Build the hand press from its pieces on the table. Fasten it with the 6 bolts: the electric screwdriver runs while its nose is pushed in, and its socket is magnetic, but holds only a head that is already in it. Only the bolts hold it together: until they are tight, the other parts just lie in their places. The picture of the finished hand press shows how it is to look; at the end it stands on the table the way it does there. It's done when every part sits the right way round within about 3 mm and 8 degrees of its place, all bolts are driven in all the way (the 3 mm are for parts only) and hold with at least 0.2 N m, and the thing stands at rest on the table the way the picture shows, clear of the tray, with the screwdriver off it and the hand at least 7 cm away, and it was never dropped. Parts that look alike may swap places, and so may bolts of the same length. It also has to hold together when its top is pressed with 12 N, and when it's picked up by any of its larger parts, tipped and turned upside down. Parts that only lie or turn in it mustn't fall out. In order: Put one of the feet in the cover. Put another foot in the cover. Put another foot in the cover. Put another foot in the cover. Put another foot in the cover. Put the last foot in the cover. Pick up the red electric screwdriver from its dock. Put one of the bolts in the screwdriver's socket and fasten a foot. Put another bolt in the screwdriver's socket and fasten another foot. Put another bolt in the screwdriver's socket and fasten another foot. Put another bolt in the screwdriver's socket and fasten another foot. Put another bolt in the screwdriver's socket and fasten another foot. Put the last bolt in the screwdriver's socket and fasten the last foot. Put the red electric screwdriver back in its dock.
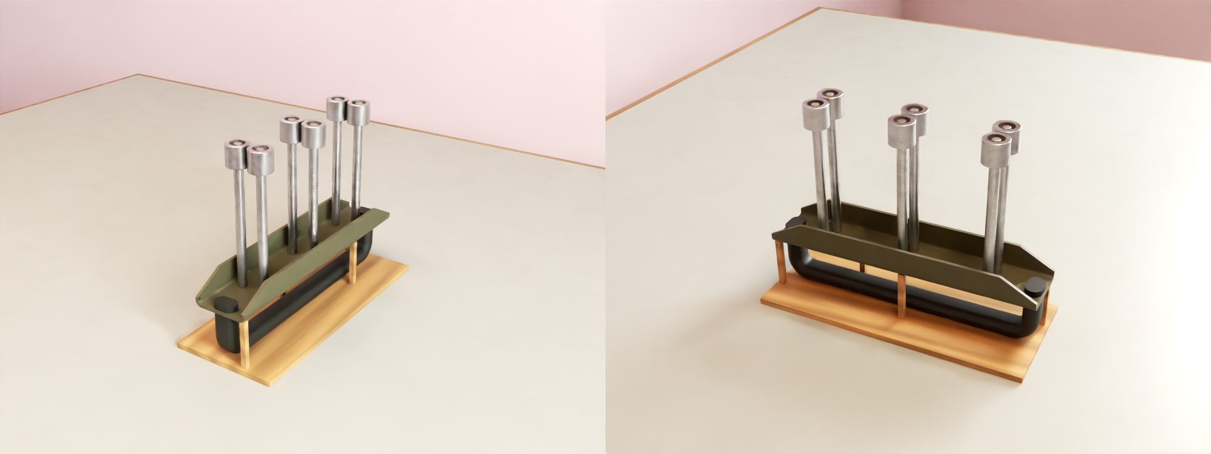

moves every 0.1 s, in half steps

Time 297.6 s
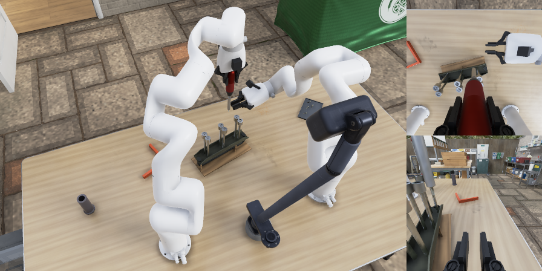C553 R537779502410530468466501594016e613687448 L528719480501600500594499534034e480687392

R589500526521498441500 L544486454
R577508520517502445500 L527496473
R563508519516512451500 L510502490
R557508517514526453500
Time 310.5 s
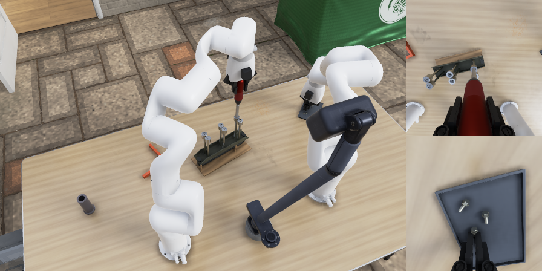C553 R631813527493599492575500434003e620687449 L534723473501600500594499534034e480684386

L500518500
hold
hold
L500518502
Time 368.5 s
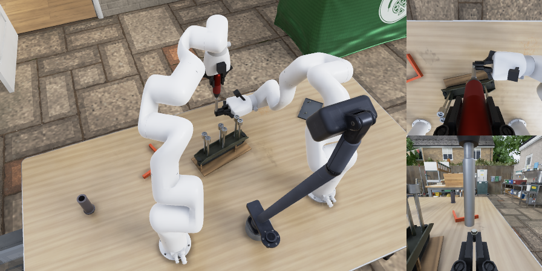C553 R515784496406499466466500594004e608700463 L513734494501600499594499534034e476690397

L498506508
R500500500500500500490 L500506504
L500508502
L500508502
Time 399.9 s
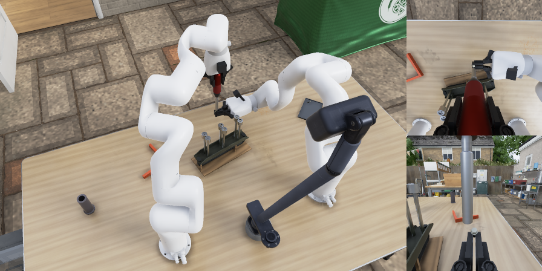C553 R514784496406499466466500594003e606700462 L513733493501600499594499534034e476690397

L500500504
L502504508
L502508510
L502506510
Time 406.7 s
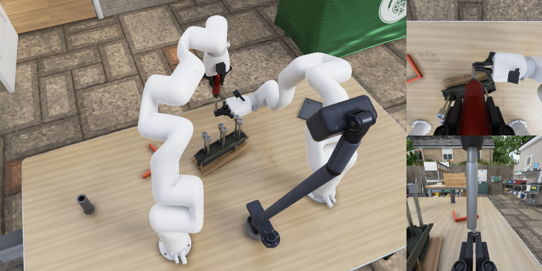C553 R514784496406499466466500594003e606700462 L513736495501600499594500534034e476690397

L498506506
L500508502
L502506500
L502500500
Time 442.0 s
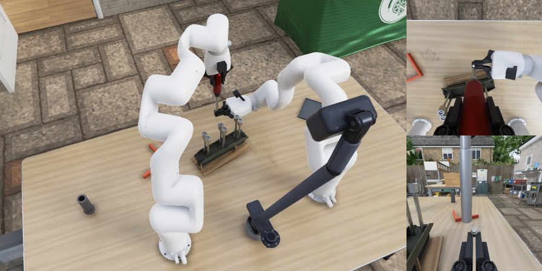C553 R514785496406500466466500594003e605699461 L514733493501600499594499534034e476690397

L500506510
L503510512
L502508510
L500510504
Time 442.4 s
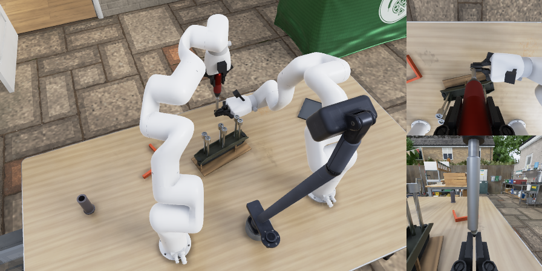C553 R514785496406500466466500594004e605699461 L514735496501600499594499534034e477692399

L498508502
L498508500
L500506500
L500502500
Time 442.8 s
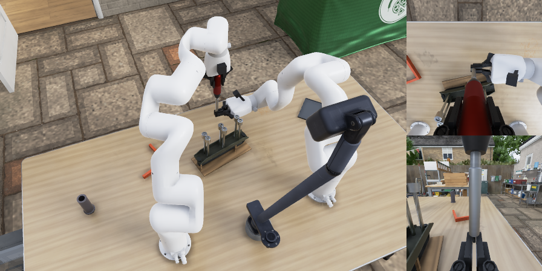C553 R514785496406500466466500594005e605700462 L514737496501600499594499534034e476692399

hold
L500496500
L500490498
L498486494
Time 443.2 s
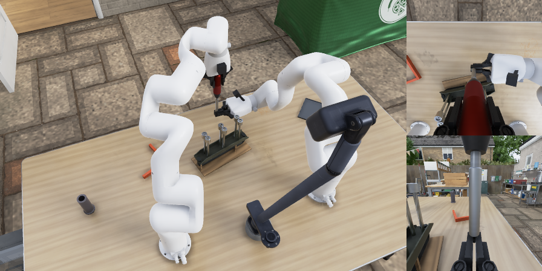C553 R514785496406500466466500594004e605699461 L514737496501600499594500534034e476692399

L498484492
L496488490
L495494488
hold
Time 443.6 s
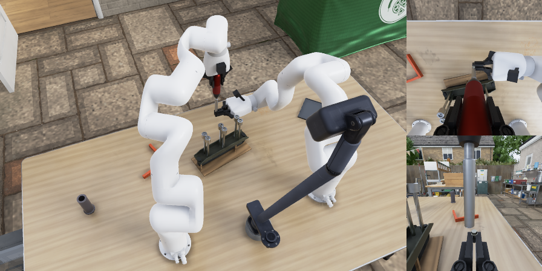C553 R514785496406500466466500594004e605699461 L513735494501600499594500534034e476690397

hold
hold
hold
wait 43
R500500500500500500497 L500500502
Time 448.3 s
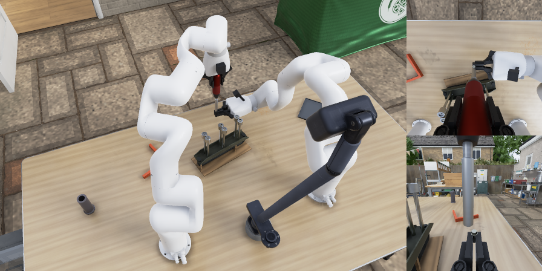C553 R514785496406500466466500594004e605699461 L513735494501600499594499534034e476690396

L498502506
L498504508
L498506508
L500506506
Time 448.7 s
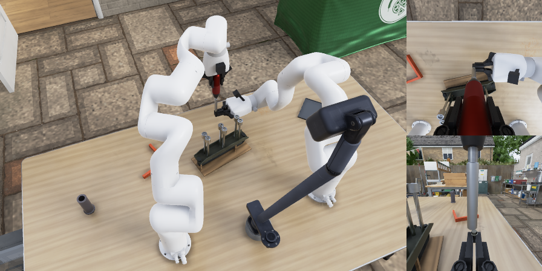C553 R514785496406500466466500594003e605699461 L513736495501600499594499534034e476691398

L498508502
L500506500
L502502500
hold
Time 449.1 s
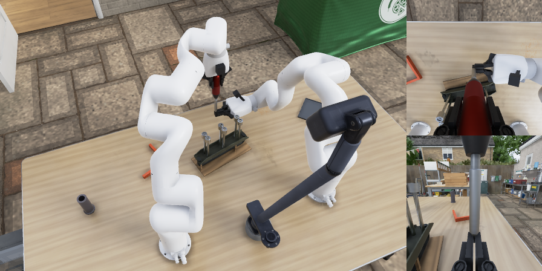C553 R514785496406500466466500594003e605700462 L513737495501600499594500534034e476691398

L500500502
L496498502
L496498500
L496498496
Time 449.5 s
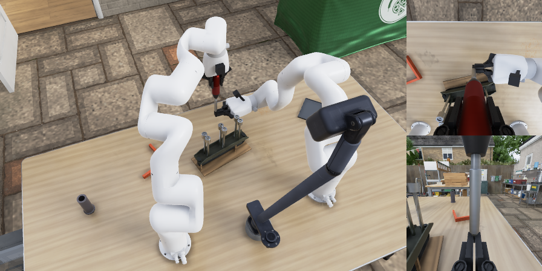C553 R514785496406500466466500594003e605700461 L512737496501600499594499534034e476691398

L500500496
L502500496
L504500498
L504500500
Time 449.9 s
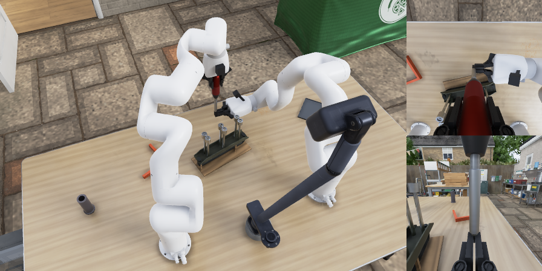C553 R514785496406500466466500594003e605700461 L512737495501600500594499534034e475690397

L502500502
L500502502
L498508500
L498512500
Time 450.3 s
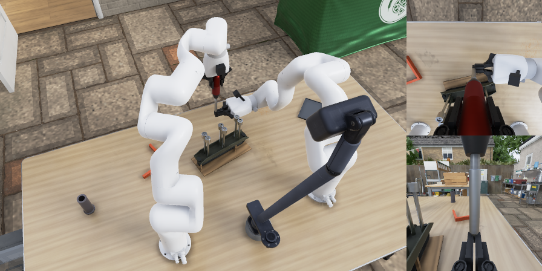C553 R514785496406500466466500594003e605700462 L513737495501600500594499534034e476690397

L500514500500500500500
L500512500
hold
L500504500
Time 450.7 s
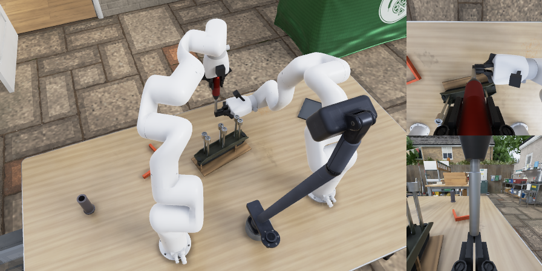C553 R514785496406500466466501594003e605700462 L512739495501600500594499534034e475690397

L500496500
L500494500
hold
hold
hold
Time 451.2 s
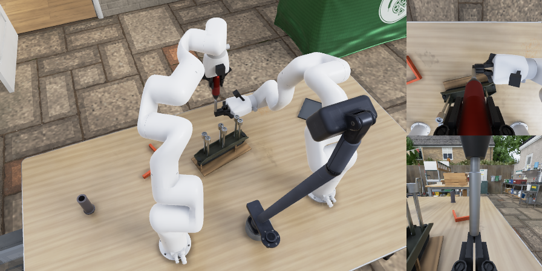C553 R514785496406500466466500594003e605699461 L512738495501600500594499534034e475690397

hold
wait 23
R500500500500500500510
hold
hold
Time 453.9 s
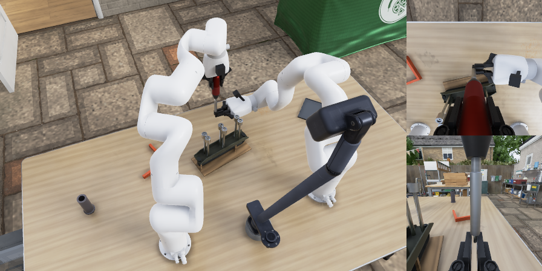C553 R514785496406500466466500594012e605700461 L512738496501600500594499534034e475690397

hold
R502500502
R512502503
R524506509
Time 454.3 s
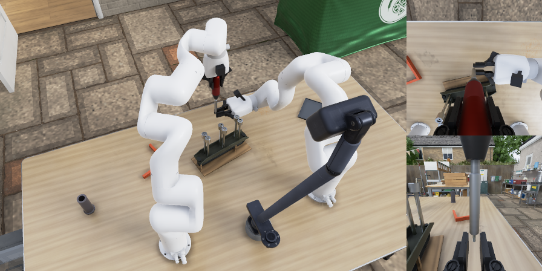C553 R516785496406500466466500594016e605699462 L512738495501600499594499534034e475690397

R539508514 L498488494
R553510517 L495478484
R571506527 L490464466
R584502530 L486456449
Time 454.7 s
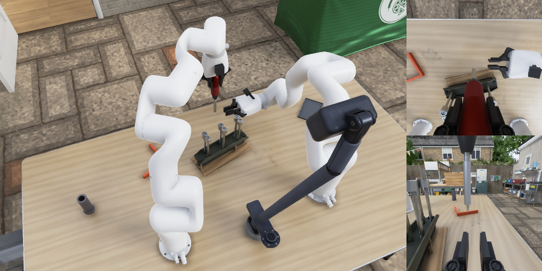C553 R529786501406500467467500594016e609700463 L511733490501600500594499534034e475688393

R592498536 L481446433
R594500534 L476444423
R590500532 L476448419
R586500530 L474450417
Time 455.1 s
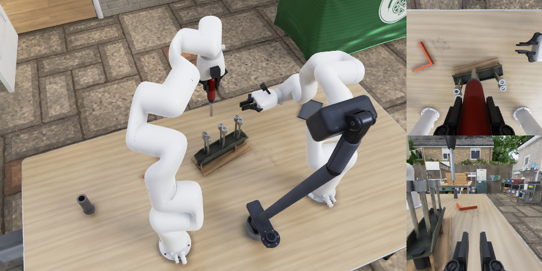C553 R548786508406500467467500594016e617701466 L506722473501600500594499534034e473680377

R563500523 L474452417
R539500512 L472460413
R518498505 L474472417
L476488423
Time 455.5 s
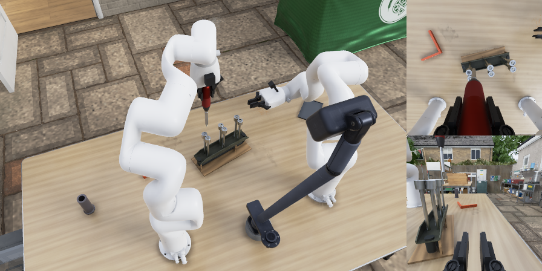C553 R556786511406500467467500594016e620702467 L501715455501600500594499534034e472676358

L484506451
L493516478
L498514492
R500500500
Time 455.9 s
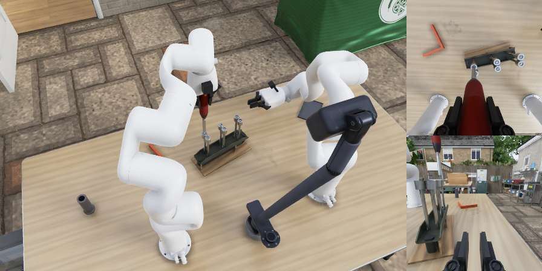C553 R556786511406500466466500594016e620703467 L499718450501600500594499534034e473676350

L500496500502500500500
hold
hold
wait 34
L500502502
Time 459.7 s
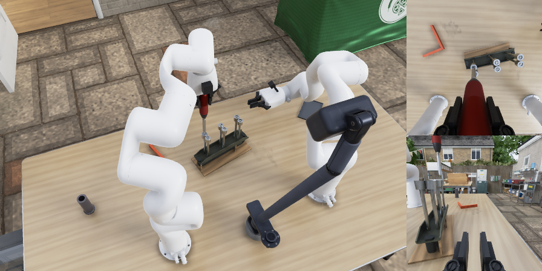C553 R556786511406500466466500594016e620703467 L499717450501600500594499534034e473676350

L500508502
L500510502
L500508500
L500504500
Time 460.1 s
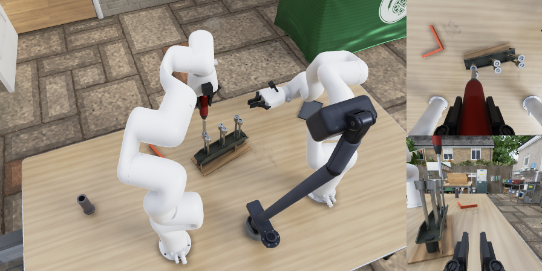C553 R556786511406500466466500594016e620703467 L499720451501600500594499534034e473676350

L500504500
L500504500
L500504500
L500502500
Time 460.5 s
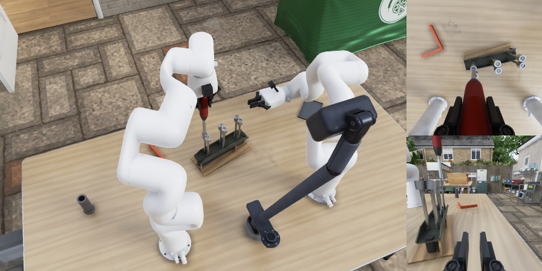C553 R556786511406500466466500594016e620703467 L499721451501600500594499534034e473676349

hold
hold
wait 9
L500500500
L500506500
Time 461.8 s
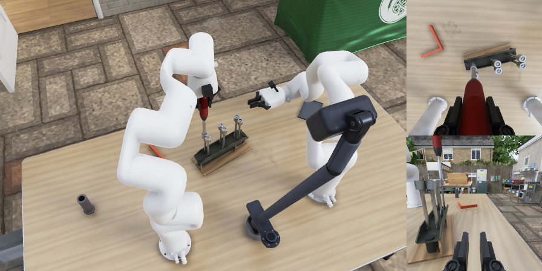C553 R556786511406500466466500594016e620703467 L499721451501600500594499534034e473676349

L500512500
L500512500
L500512500
L500516500
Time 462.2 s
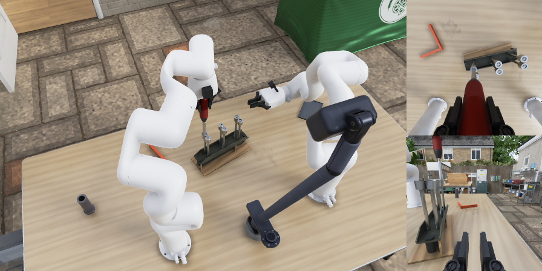C553 R556786511406500466466500594016e620703467 L499723451501600500594499534034e473676349

hold
L500512500
L500514500
L500514500
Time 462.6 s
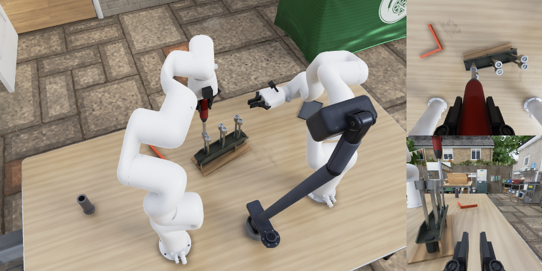C553 R556786511406500466466500594016e620703467 L499724451501600500594499534034e473676349

L500514500
hold
L500516500
hold
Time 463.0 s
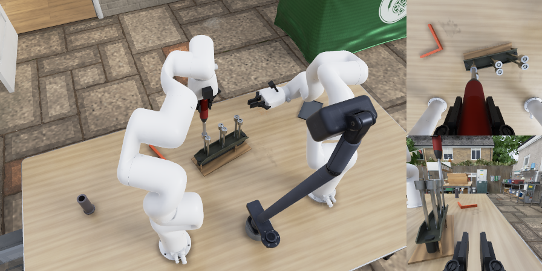C553 R556786511406500466466500594016e620703467 L499724451501600500594499534034e473676349

hold
L500516500
hold
hold
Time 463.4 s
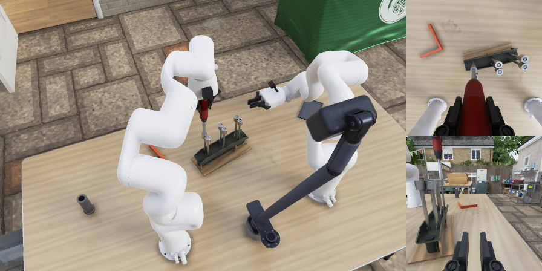C553 R556786511406500466466500594016e620703467 L499724451501600500594499534034e473676349

hold
L500516500
hold
hold
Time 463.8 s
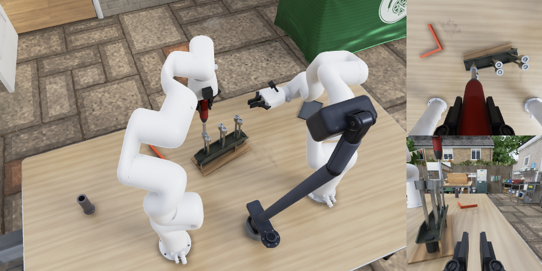C553 R556786511406500466466500594016e620703467 L499724451501600500594500534034e473676349

hold
L500516500
hold
hold
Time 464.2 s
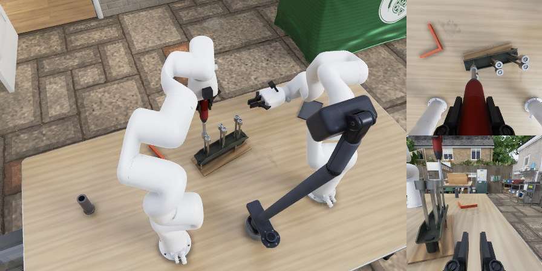C553 R556786511406500466466500594016e620703467 L499725451501600500594500534034e473676349

hold
L500516500
hold
hold
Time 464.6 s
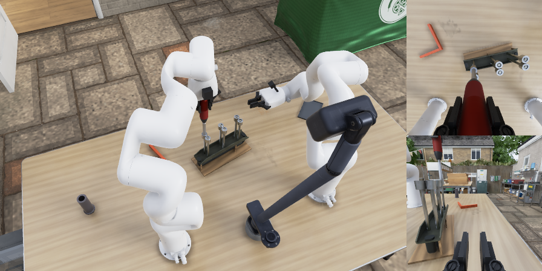C553 R556786511406500466466500594016e620703467 L499725451501600500594500534034e473676349

hold
L500516500
hold
hold
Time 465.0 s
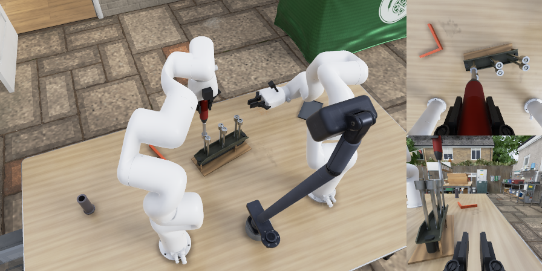C553 R556786511406500466466500594016e620703467 L499725451501600500594499535033e473676349

hold
hold
hold
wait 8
L500506500
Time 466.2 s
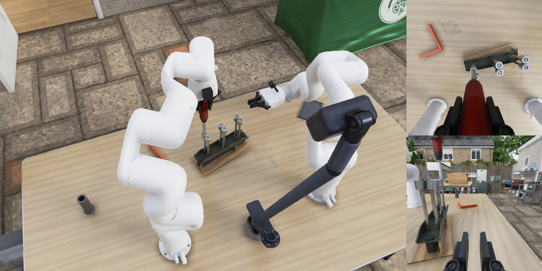C553 R556786511406500466466500594016e620703467 L499725451500600500594500534033e473676349

L500494498
L500480498
L496470500
L480464501
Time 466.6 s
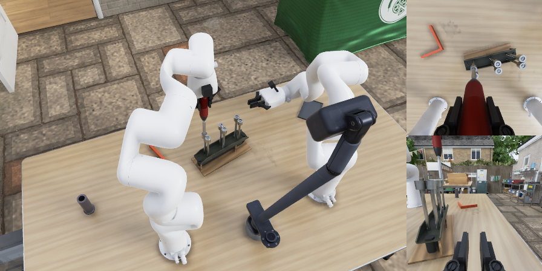C553 R556786511406500466466500594016e620703467 L499720451501600501594499534033e473676349

L454482500
L426498500
L408502494
L397506491
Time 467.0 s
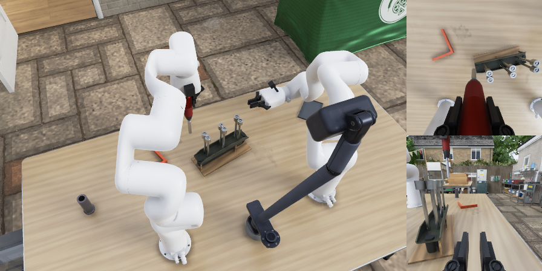C553 R556786511406500466466500594016e620703467 L482720450501600500594499534033e472676346

L393510485
L393510481
L393508477
L399510473
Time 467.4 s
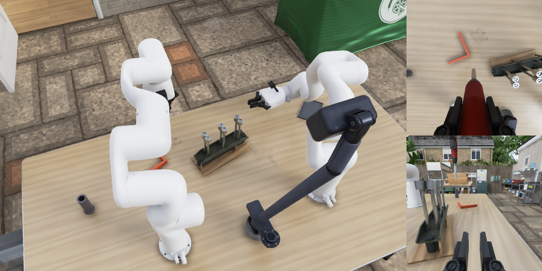C553 R556786511406500466466500594016e620703467 L458723445501600500594499534033e472677342

L398512467
L400512465
L400512461
L400512457
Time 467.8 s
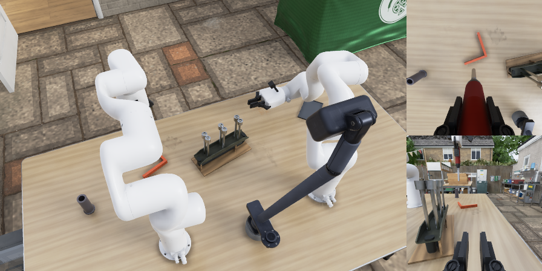C553 R556786511406500466466500594016e620703467 L436726437501600501594499534033e472677338

L406512454
L408514452
L405514448
L409514448
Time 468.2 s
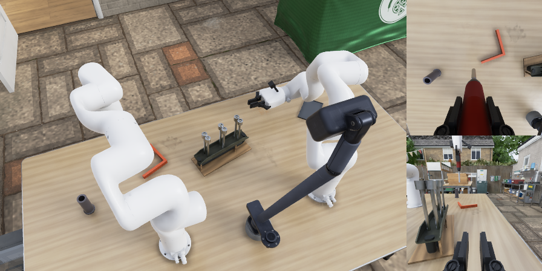C553 R556786511406500466466500594016e620703467 L416729426501600501594499534033e472678336

L411514446
L411516442
L417516440
L419516436
